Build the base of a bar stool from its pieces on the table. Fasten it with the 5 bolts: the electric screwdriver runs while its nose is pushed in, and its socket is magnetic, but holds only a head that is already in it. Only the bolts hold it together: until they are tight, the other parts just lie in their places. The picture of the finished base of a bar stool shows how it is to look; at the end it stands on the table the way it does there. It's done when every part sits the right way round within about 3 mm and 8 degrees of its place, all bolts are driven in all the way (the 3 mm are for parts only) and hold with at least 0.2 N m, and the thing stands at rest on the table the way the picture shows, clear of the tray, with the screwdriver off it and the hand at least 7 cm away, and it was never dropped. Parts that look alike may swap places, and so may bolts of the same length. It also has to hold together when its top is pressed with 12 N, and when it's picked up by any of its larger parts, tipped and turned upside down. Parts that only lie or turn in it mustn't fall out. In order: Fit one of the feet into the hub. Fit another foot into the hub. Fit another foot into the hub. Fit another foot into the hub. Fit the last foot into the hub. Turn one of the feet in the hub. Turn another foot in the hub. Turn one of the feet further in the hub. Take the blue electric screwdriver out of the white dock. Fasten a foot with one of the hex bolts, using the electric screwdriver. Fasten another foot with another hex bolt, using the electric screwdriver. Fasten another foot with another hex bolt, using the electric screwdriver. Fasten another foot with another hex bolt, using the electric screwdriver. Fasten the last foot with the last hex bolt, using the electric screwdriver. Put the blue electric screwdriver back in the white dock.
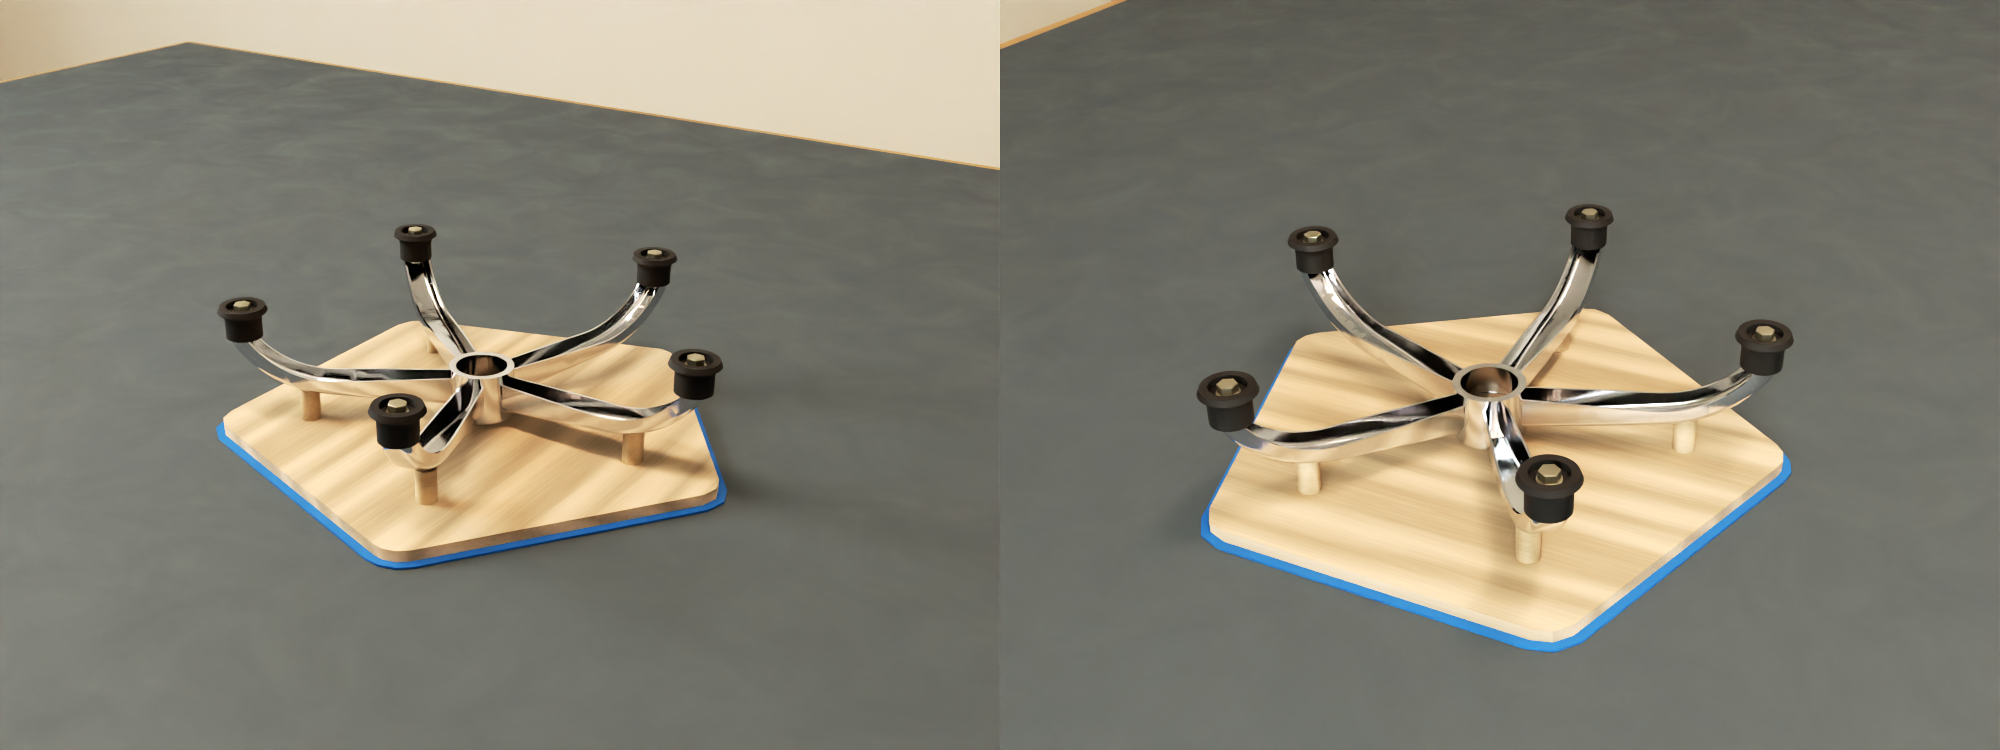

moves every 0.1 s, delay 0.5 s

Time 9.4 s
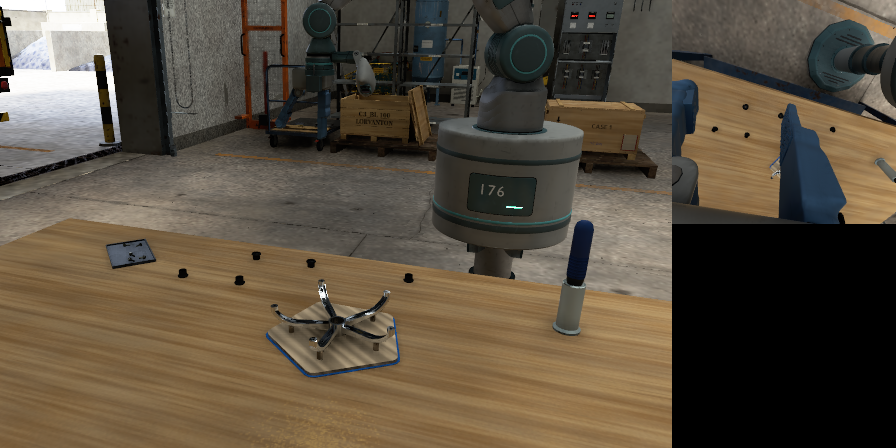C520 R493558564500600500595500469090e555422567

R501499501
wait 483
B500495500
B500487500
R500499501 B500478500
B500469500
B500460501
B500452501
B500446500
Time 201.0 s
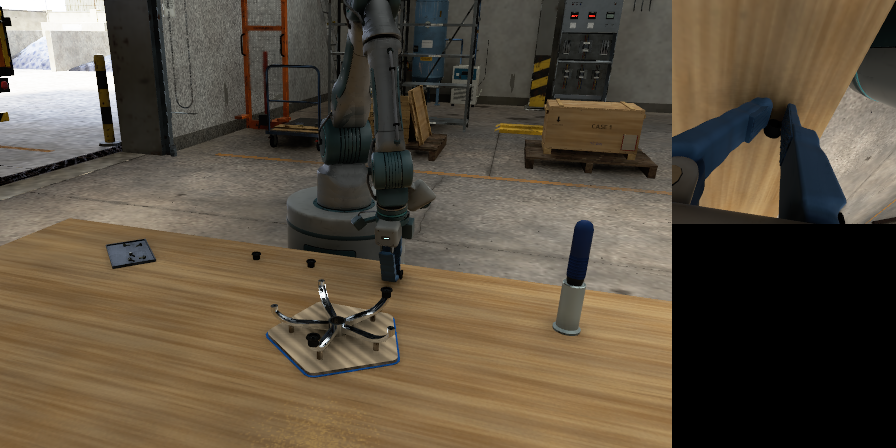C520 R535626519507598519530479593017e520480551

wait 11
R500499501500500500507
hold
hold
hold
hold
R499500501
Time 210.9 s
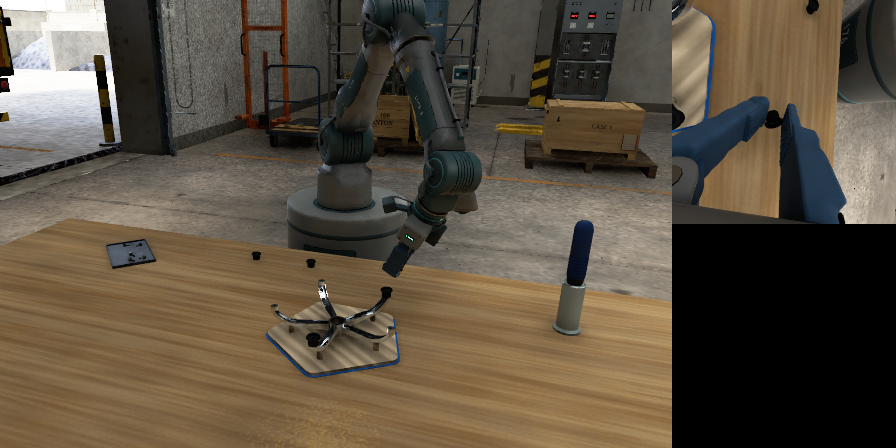C520 R533610494476588541547474584020e528491537

R495494461497499483500
R496496462496499483500
R496499463496499482500
R495500462496499482500
R495501461496499482500
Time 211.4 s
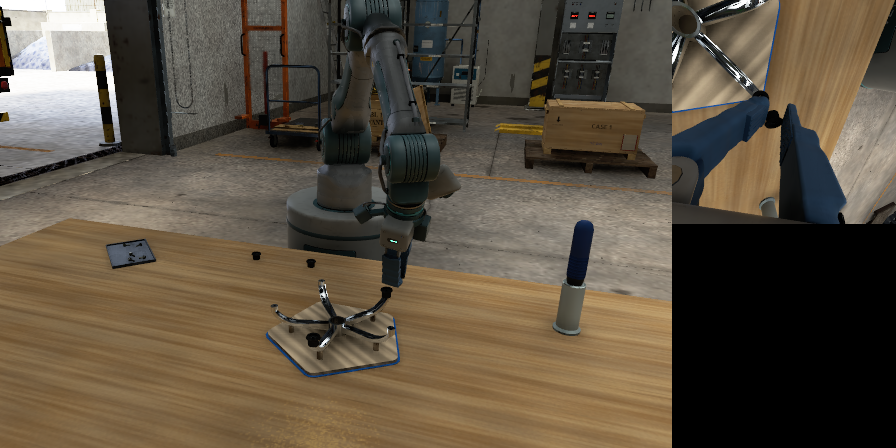C520 R531605474502593536536466587020e520494532

R496500465496499484500
R497501470497499486500
R497501478498500490500
R497502486499500493500
R499501493499500496500
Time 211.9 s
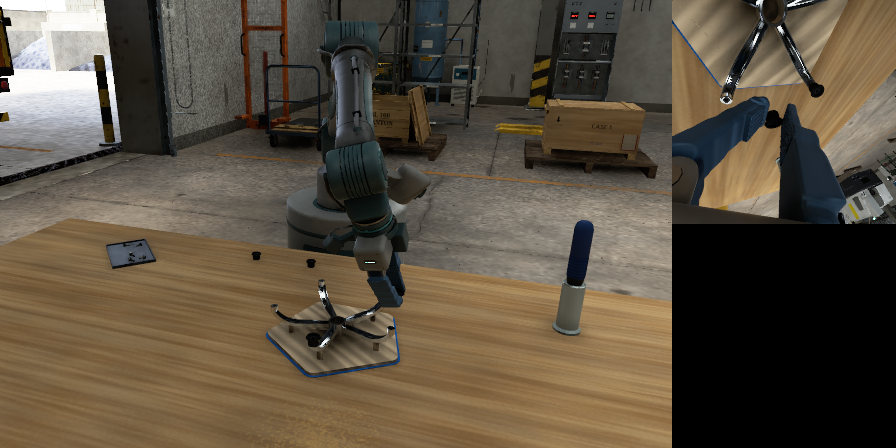C520 R529604452532590531521461590020e509506521

hold
hold
hold
hold
hold
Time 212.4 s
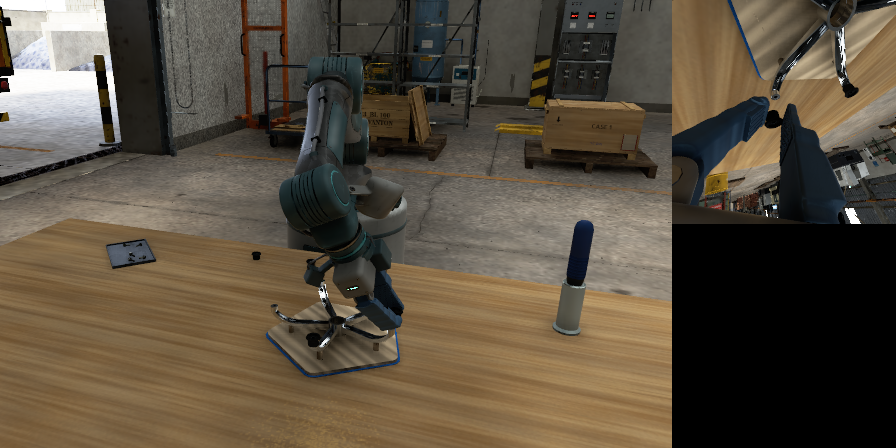C520 R527606439549583529512461591020e502522511

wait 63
R499499502
R498500504502499500500
R497503506504499501500
R497505507504499502500
R498505507504498501500
R498505507503498501500
R499504504
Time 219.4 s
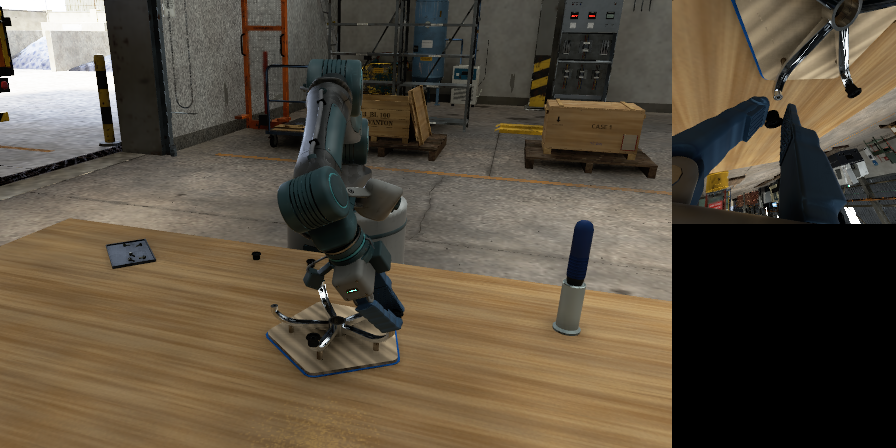C520 R527606439549582528512461591020e502523511

R500501502
hold
hold
R499499502
hold
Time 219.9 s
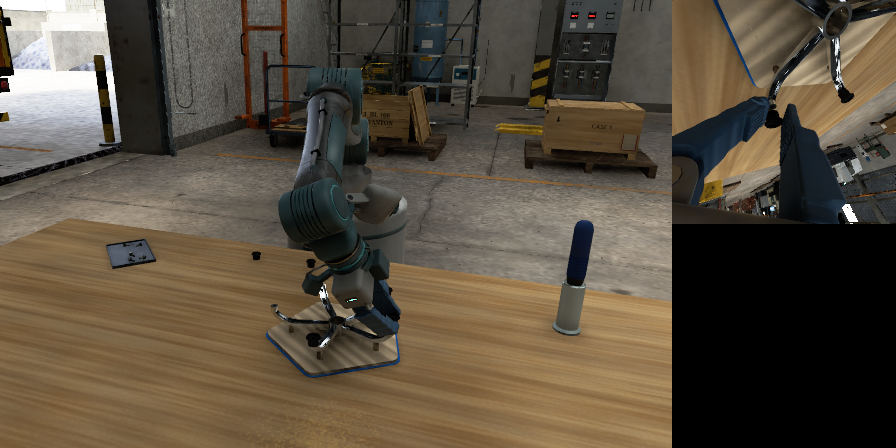C520 R526609441546581535511455589020e502527509

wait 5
R499500501
R499502502
R499502502
hold
R499501502
hold
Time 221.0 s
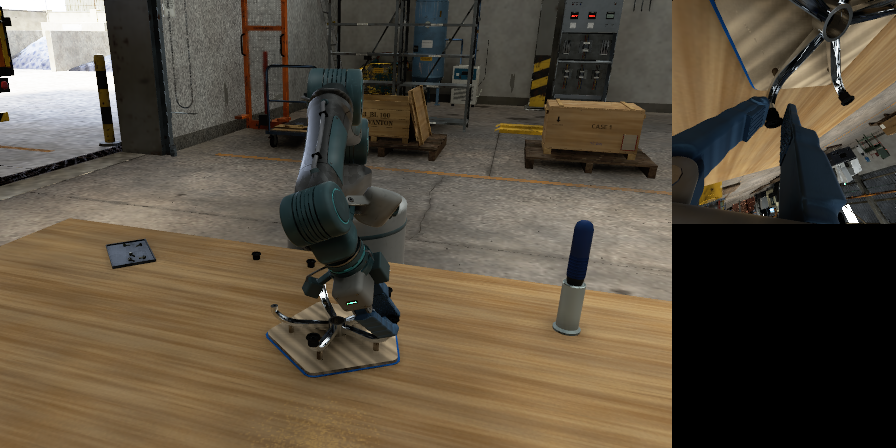C520 R526610441546581535511455589020e502527509

R499501501
R499502501
hold
R500503502
hold
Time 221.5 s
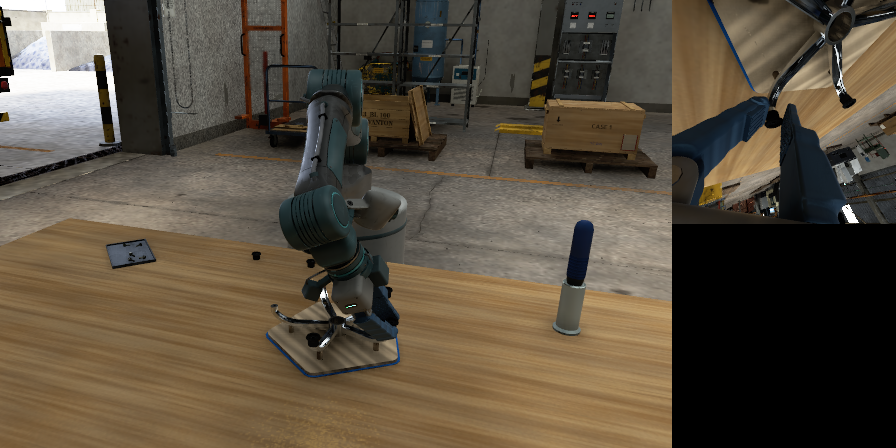C520 R526611442546581536510455589020e502528509

hold
R499501502500500499500
R500501502
R500501502499500498500
R500501502
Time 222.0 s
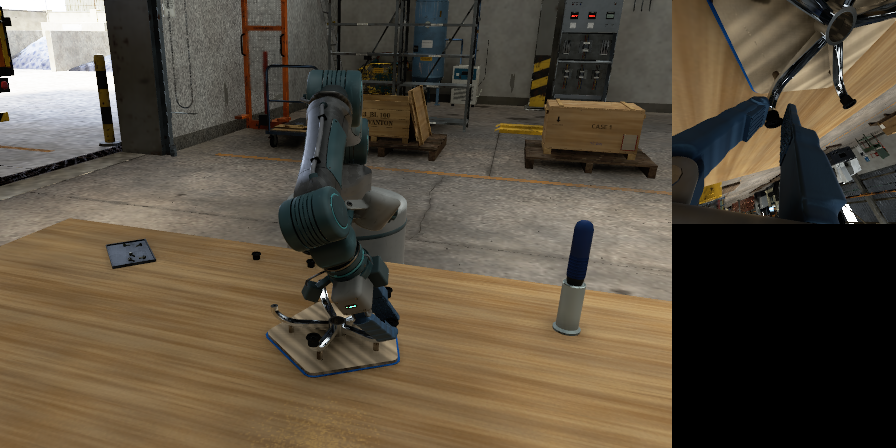C520 R526612442546581536510455589020e502528509

R500501502499500498500
hold
R500501501499500499500
R500502501499500499500
hold
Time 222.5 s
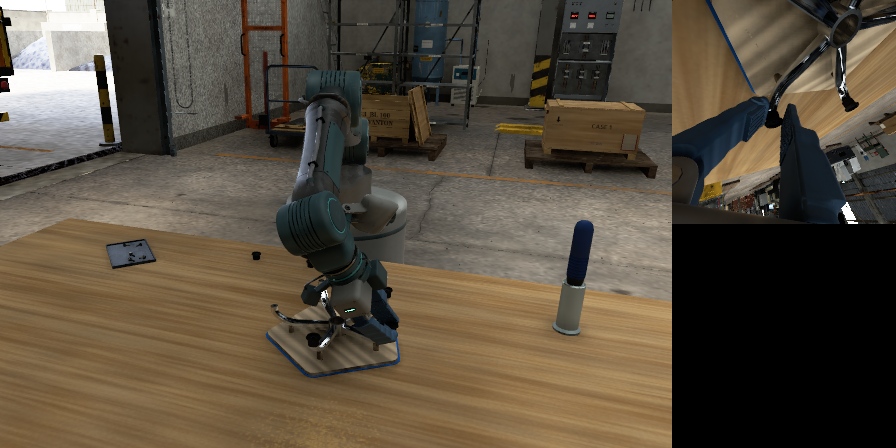C520 R526613442548581535509456589020e501528509

R500503502
R500503502500500500500
hold
hold
hold
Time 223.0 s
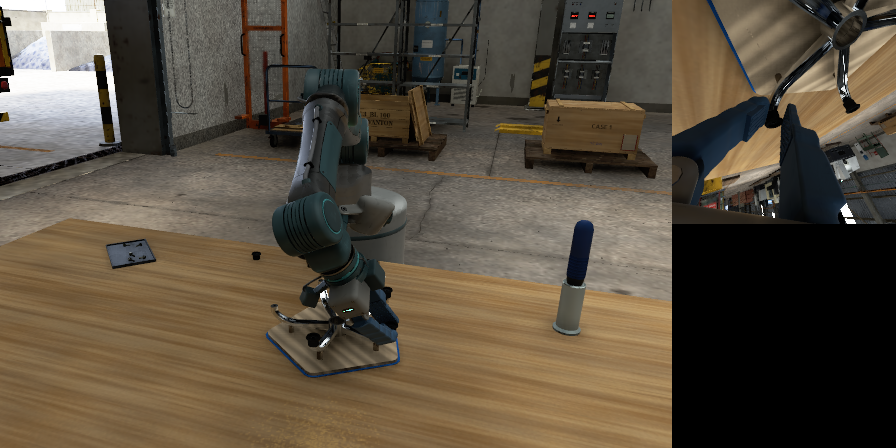C520 R526613442550580533508457590020e501528509

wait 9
R500501502
R500500502
R500499502500500500518
hold
hold
hold
hold
hold
R500498502
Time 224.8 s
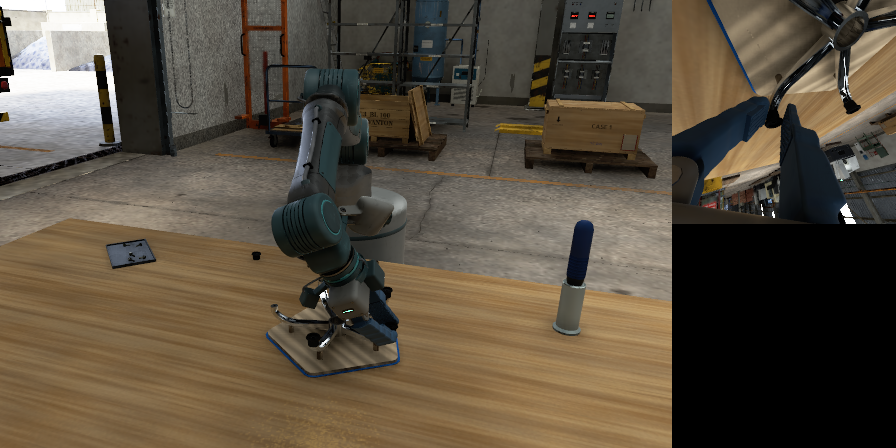C520 R526613442550580533508457590020e501528509

hold
R500498502
R500497503
hold
hold
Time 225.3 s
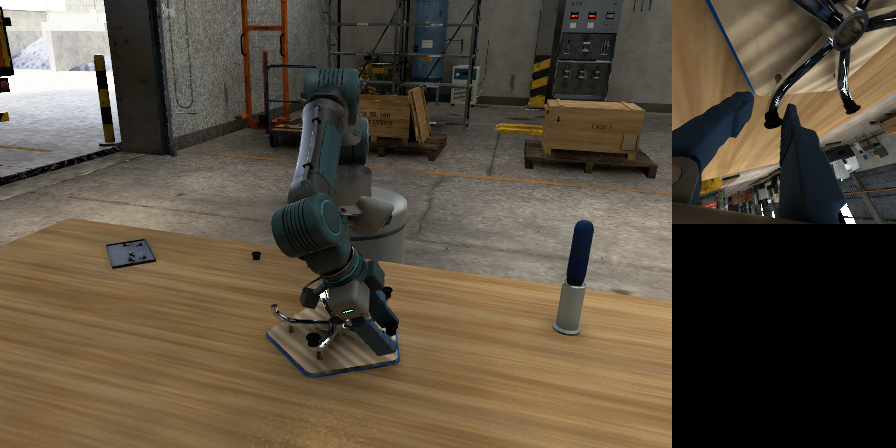C520 R526614442550580533508457590038e501527509

hold
hold
hold
hold
hold
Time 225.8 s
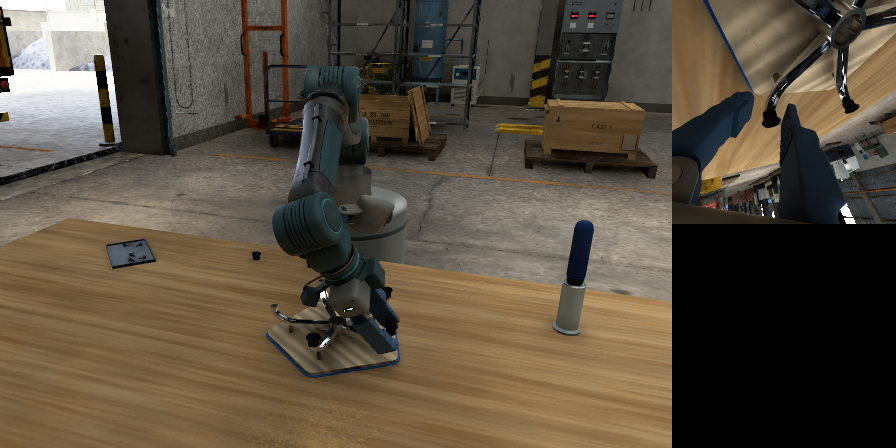C520 R526613443550580533508457590038e501526510

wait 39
R500498502
R499495502
R499491502500500500510
R498485501
R496482502500501500500
R490483505500502502500
R482487508499504503500
R473492511499506504500
R464496515499507506500
R458498520499508507500
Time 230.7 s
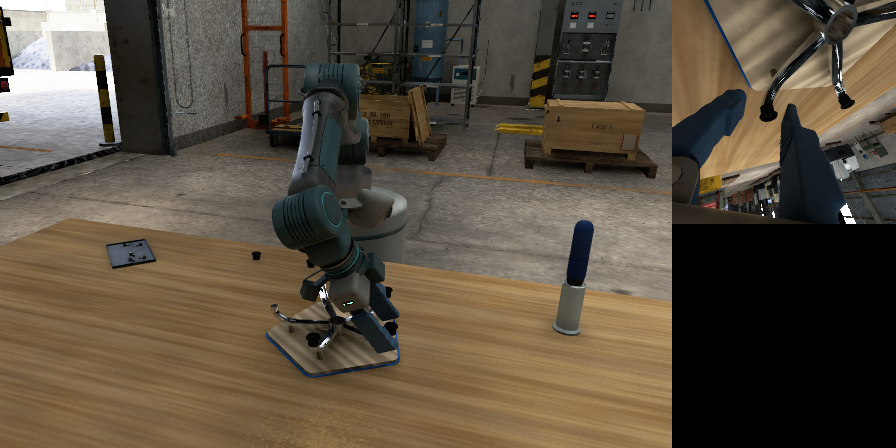C520 R526610443550580533508457590047e501525510

R455498525499509508500
R454498528499509508500
R456499531499508508500
R459500533499508508500
R461500535499508508500
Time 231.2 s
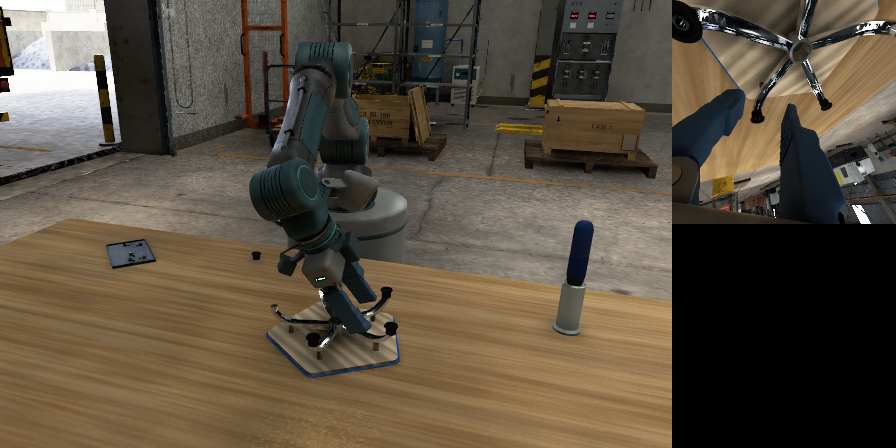C520 R514605447548583528519459589048e496514516

R463499537499507508500
R465498537499506508500
R468498539500506508500
R470499541500506508500
R473499543500506507500
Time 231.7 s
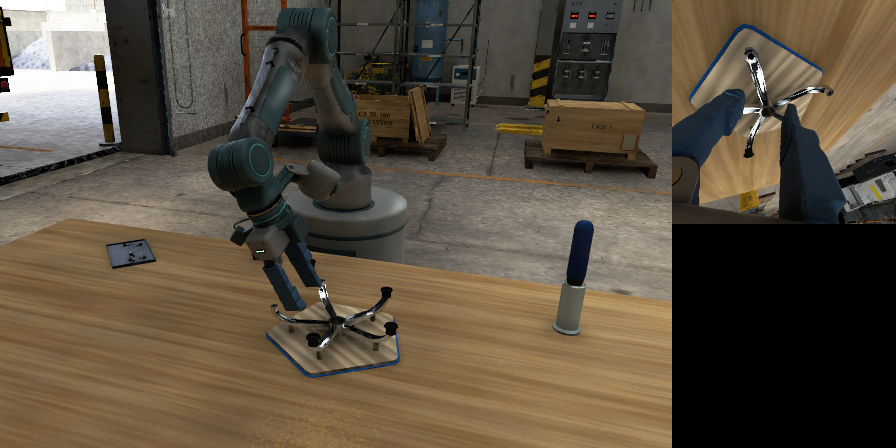C520 R491605462540590519539465585048e488499530

R476499546500506507500
R477500547500506507500
R479501547500505507500
R482501547500505507500
R487500548500505507500
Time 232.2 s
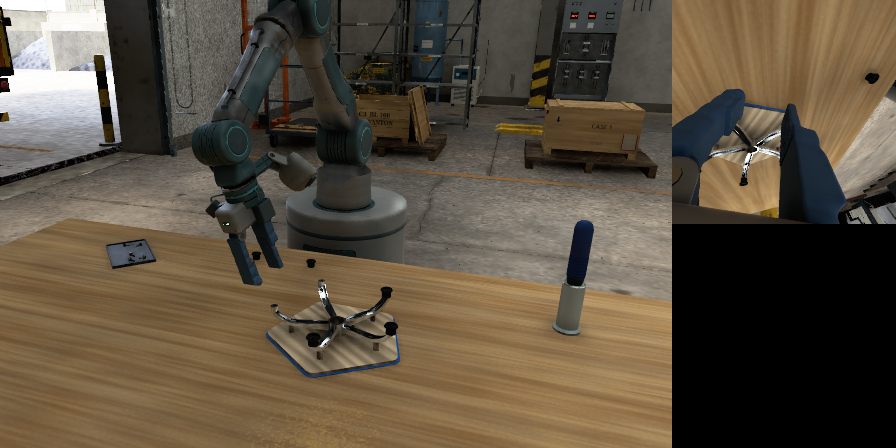C520 R471605485528595512555474579048e483484548

R492501549500504507500
R496502548500504506500
R499503548500504506500
R502505546500504505500
R504507538500503504500
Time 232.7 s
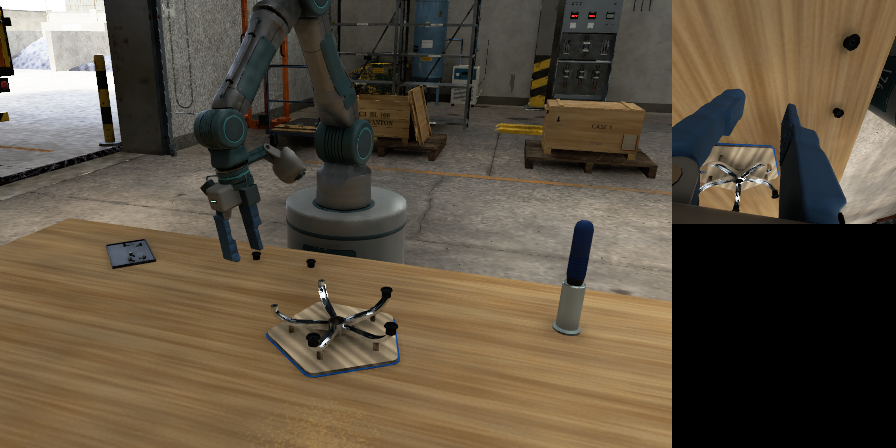C520 R460606508519598508565482574048e484477562

R504511528501502503500
R504515517501501502500
R503517510
R502516505
R501513503
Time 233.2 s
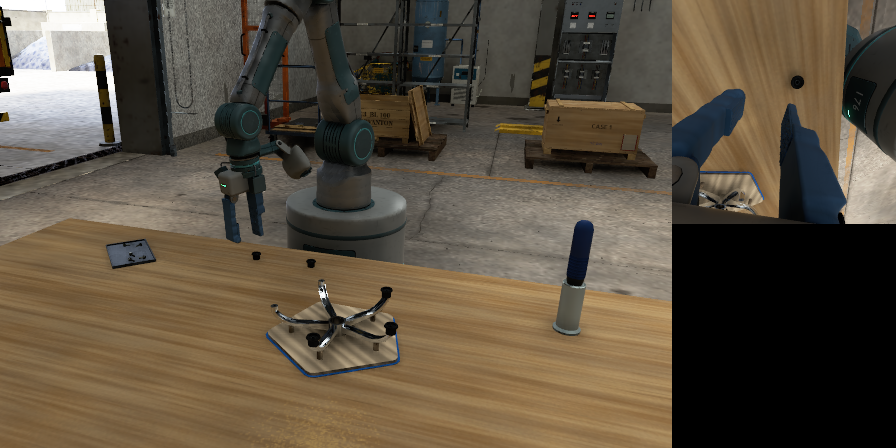C520 R458608533509599505573490568048e489470578

R501509501
R501505501
hold
hold
hold
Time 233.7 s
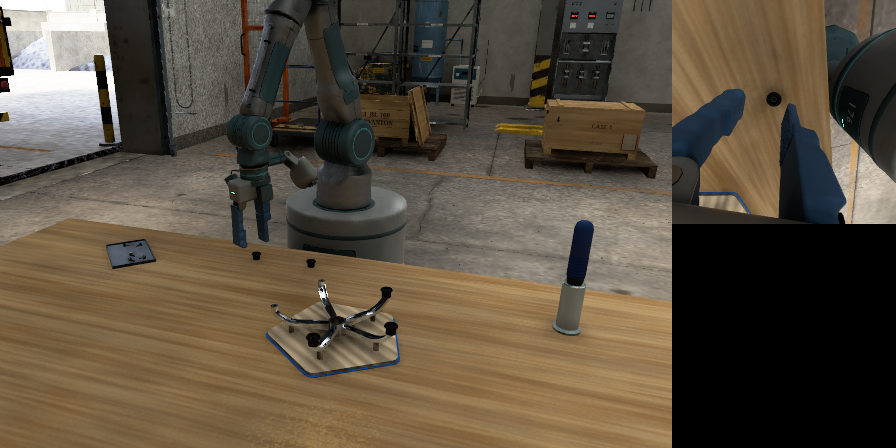C520 R460616542506600505574492567048e487471577

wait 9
R501499500500500500486
R500501500
R499503501
R498507502
R498510502
R498511502
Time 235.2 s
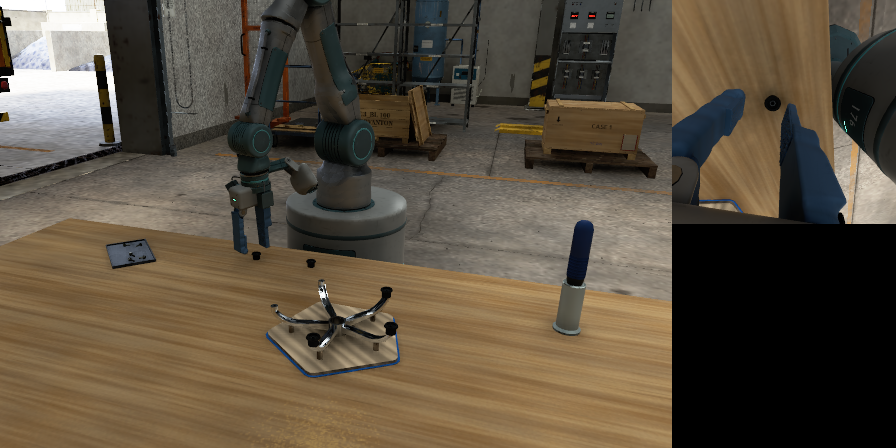C520 R460619542506600505574492567048e485472574

R499510501
R500507501
R500503501
hold
hold
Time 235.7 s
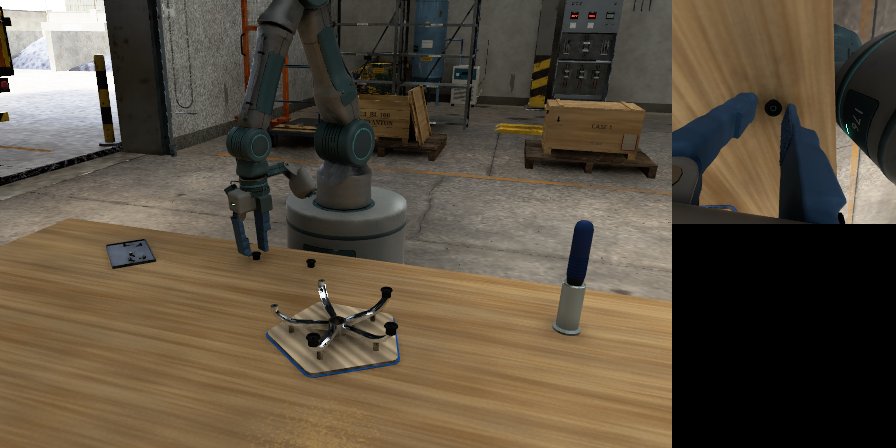C520 R459623543506600506574492567034e482473572

R501499500
hold
R501499500500500501466
hold
R501499501
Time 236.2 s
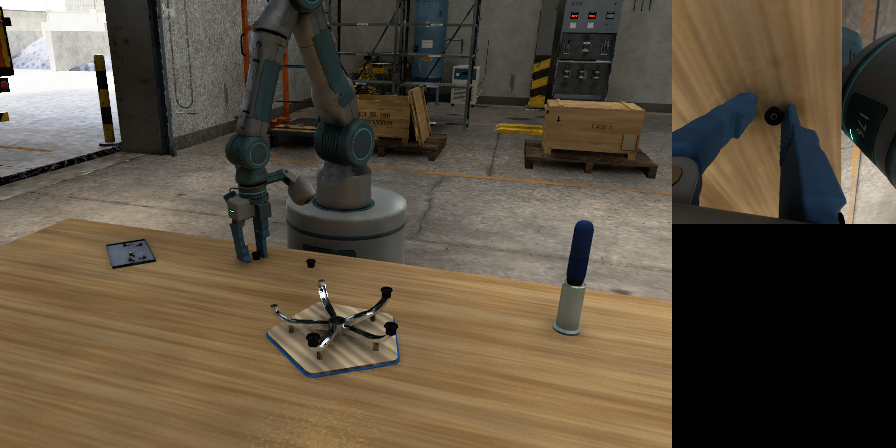C520 R458626543506600505574492567034e480475569

hold
hold
hold
hold
hold
hold
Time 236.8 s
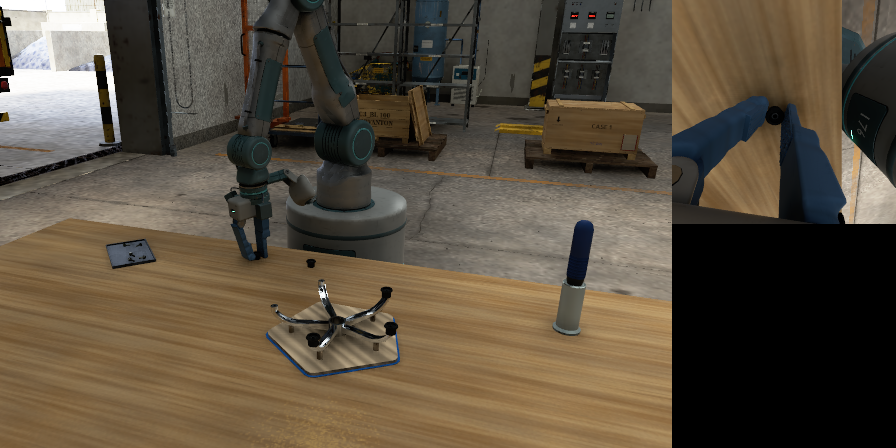C520 R458626543505600505574492567021e480475569

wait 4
R501497500
R502494499
R505490494500498500500
R510487489500495500500
R515487480500492499500
R520489473500490499500
R524489467500488499500
R527487464500486499500
R528487463500485499500
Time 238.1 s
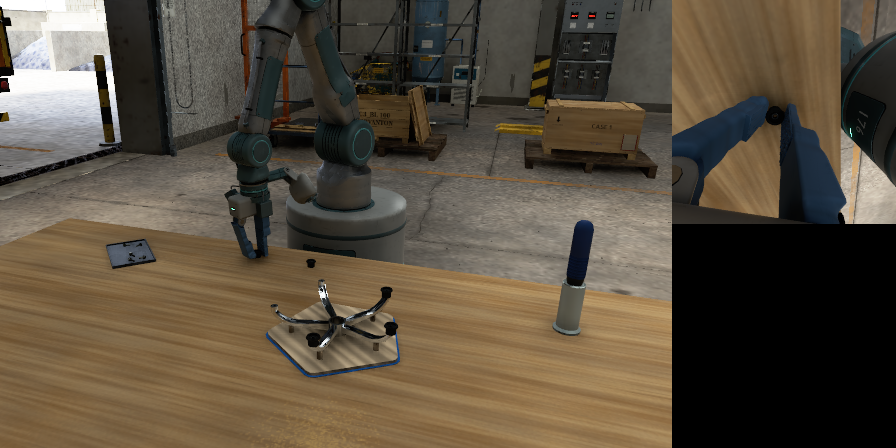C520 R459624542505600506573492567021e482474570

R527489462500485499500
R528489462499485499500
R529488462499485499500
R530488463500486499500
R529489463500486498500
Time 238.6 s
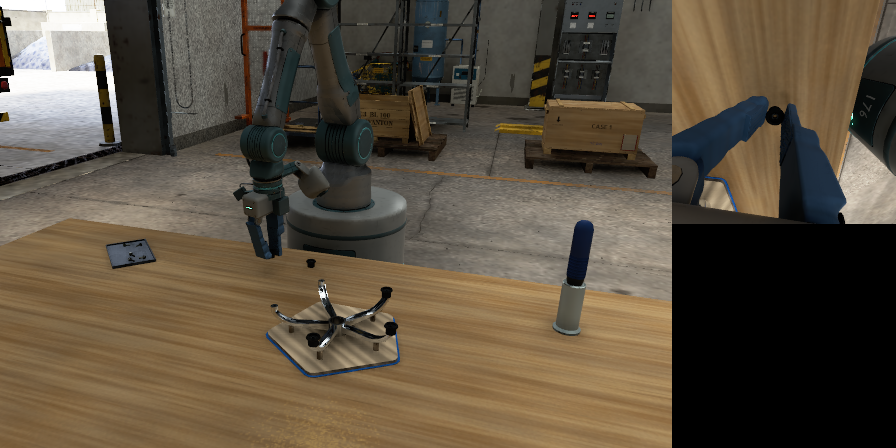C520 R470618526504600508558491581021e490473567

R527489464500485498500
R526489465500486499500
R523489469500488499500
R519491474500489499500
R513494481499492499500
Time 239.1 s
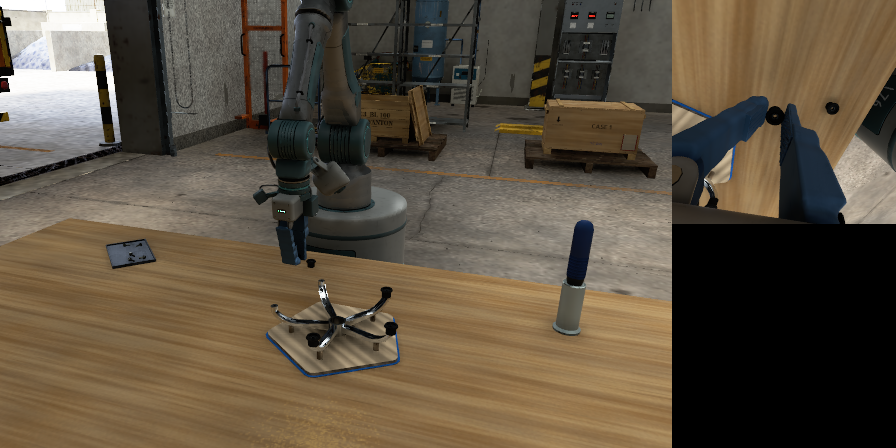C520 R485612506502600510534490594021e498475559

R508496488499495500500
R504497495
hold
R500499501
hold
